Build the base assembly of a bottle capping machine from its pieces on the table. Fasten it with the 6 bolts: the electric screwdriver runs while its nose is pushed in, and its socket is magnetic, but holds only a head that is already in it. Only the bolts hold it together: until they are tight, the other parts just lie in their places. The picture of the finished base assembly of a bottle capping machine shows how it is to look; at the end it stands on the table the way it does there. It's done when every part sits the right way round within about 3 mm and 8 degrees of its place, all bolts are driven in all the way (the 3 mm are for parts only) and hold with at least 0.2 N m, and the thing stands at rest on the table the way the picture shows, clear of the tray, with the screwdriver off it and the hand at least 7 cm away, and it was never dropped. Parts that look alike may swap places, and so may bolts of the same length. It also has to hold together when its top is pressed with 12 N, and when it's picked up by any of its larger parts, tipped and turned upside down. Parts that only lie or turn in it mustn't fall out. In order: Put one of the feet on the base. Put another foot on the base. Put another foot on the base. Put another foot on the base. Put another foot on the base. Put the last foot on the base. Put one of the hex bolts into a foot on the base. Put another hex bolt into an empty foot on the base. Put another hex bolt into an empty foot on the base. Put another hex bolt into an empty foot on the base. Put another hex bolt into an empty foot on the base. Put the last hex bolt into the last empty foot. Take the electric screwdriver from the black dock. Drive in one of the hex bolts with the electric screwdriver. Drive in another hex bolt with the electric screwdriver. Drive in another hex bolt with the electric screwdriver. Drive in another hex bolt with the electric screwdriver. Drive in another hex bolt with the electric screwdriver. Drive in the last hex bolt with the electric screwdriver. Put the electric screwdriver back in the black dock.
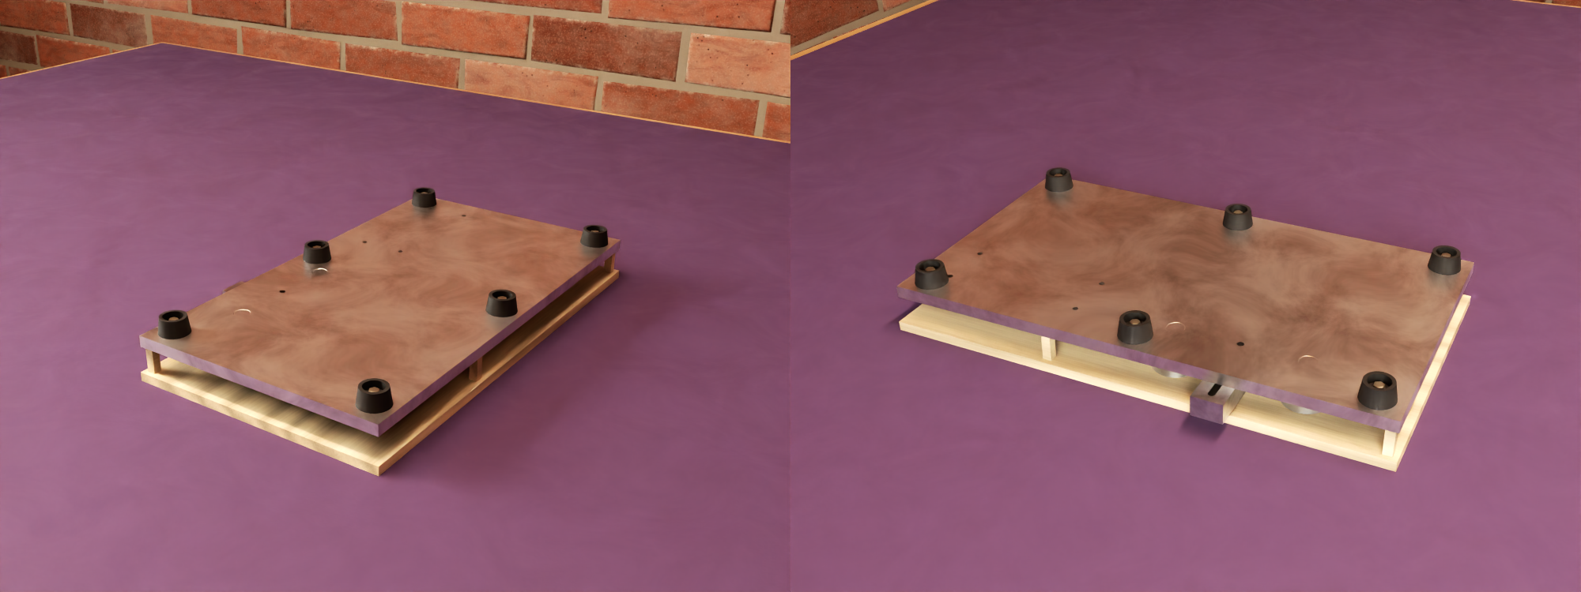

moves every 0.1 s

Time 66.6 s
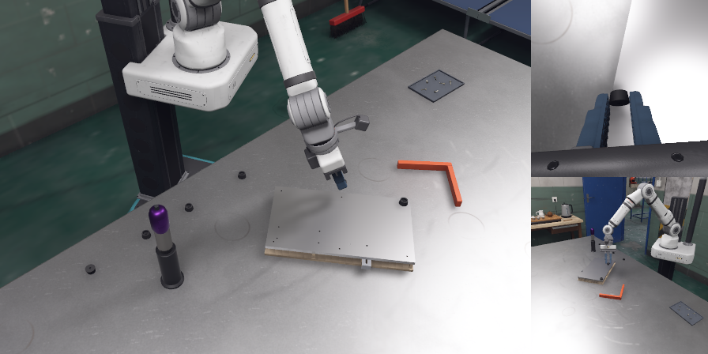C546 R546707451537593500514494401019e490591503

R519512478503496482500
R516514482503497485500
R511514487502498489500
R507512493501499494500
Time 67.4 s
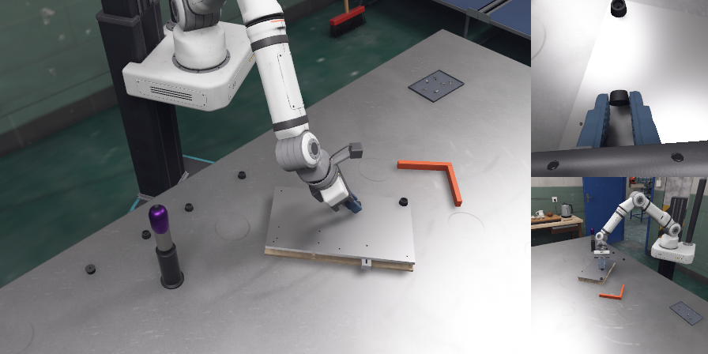C546 R552714443558582505517494402019e490603491

hold
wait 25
R500501500
hold
R500502500
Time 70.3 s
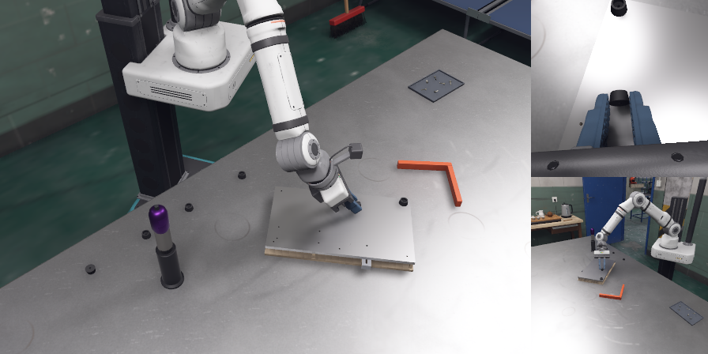C546 R552715443557582505517495402019e490603491

hold
R500501500501500500515
R500500500501500500513
hold
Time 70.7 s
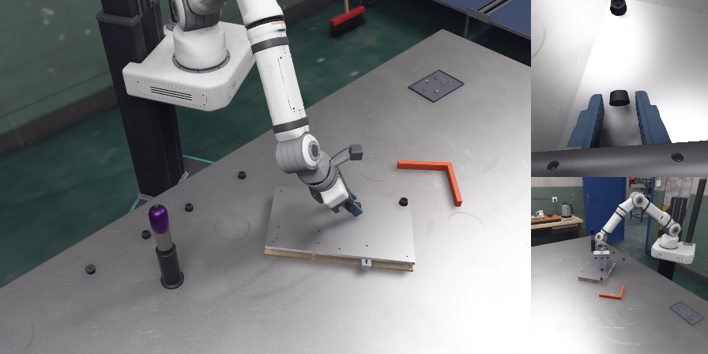C546 R552715443557582506517495402033e490604491

R500499500
hold
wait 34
R500499500499500502500
R500497500498500505500
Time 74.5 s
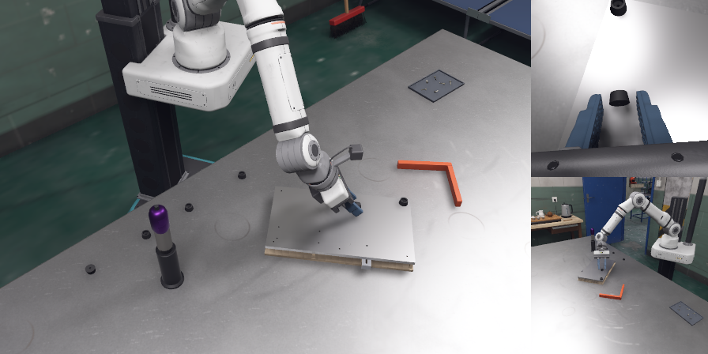C546 R552715443557582506517495402032e490604491

R501496501498500511500
R501496501497499515500
R501498500496499518500
R501498499496500519500
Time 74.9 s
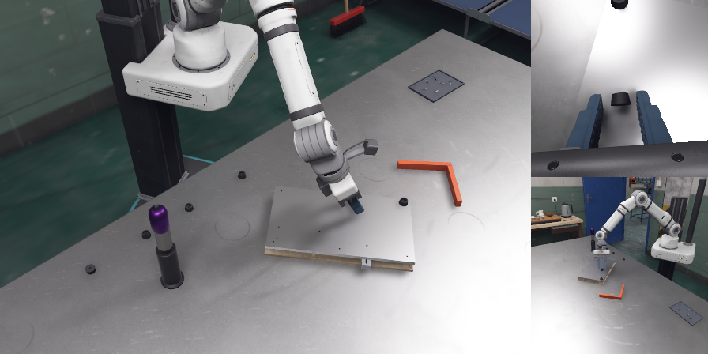C546 R553714443541591503519494402032e494601495

R500498499496500520500
R500498499495500520500
R500498500495500520500
R501499500495500520500
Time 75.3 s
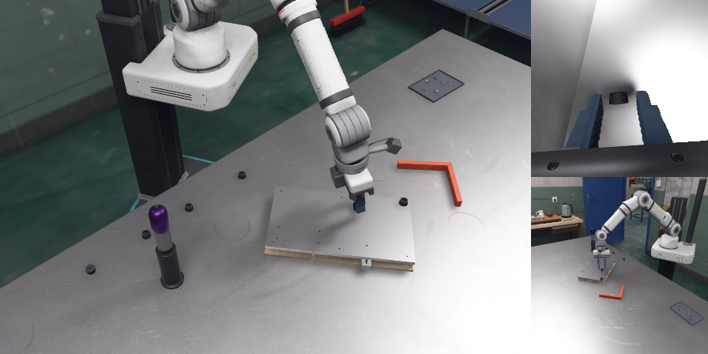C546 R553714443515599497520494402032e501602499

R500499500496500520500
R500500500496500520500
R500500500496500520500
R501500500495499520500
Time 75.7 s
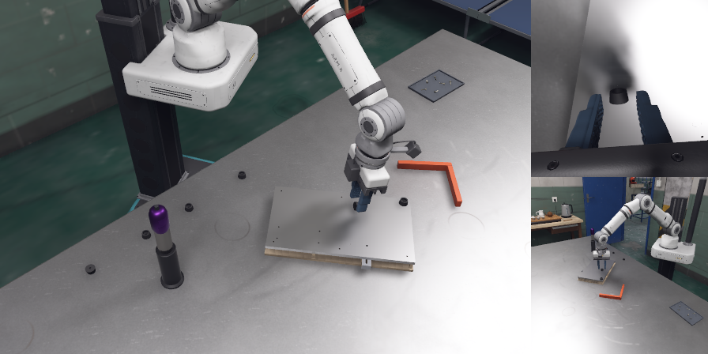C546 R554714443491599492521494403032e509606501

R500500500495499520500
R500500500495500520500
R500500500495500520500
R501500501496500520500
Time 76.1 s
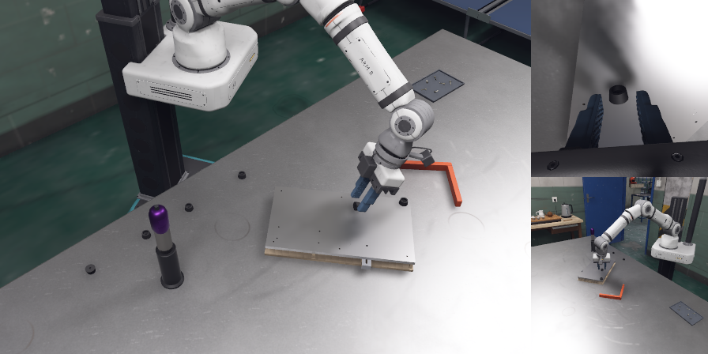C546 R554715443462591485524494403032e518615502

R501500501496500520500
R500500501495500519500
R500501500495499519500
R500501500496499520500
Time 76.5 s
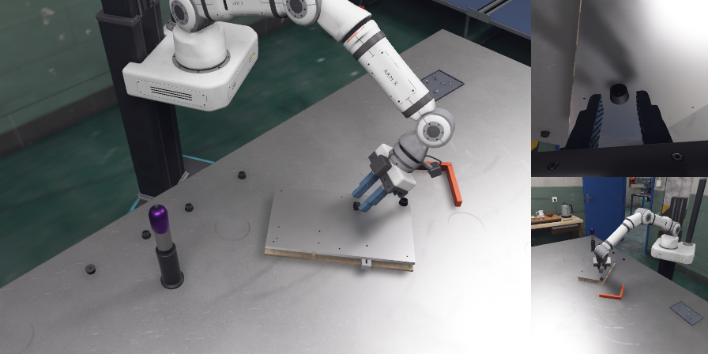C546 R554715443439577479525494403032e526627503

R500503500496500519500
R500503500496500517500
R500502501497500513500
R500502501498500509500
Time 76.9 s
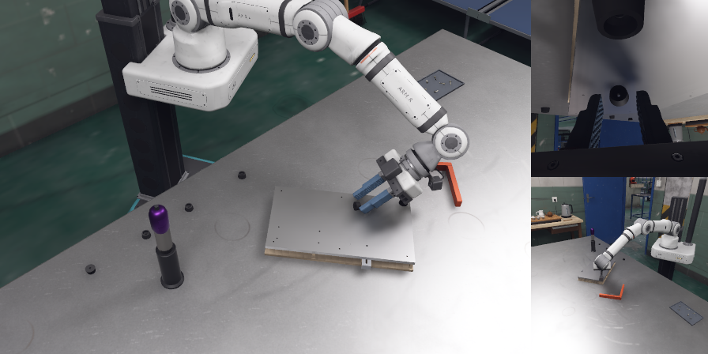C546 R554717443423560476527496404032e532642504

hold
hold
R500500500
R500500500
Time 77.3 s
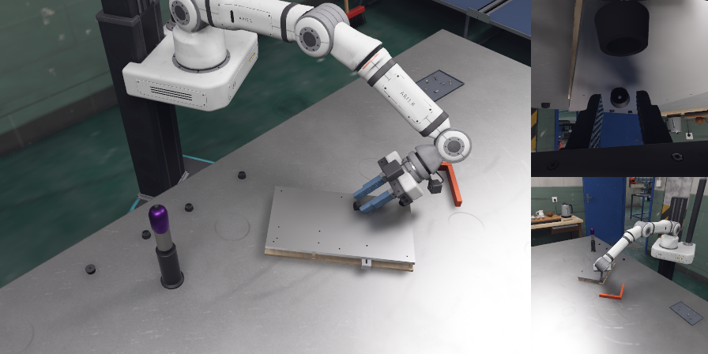C546 R554717443421557476527496404032e533645504

hold
hold
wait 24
R500501500500499500500
R500502500500499501500
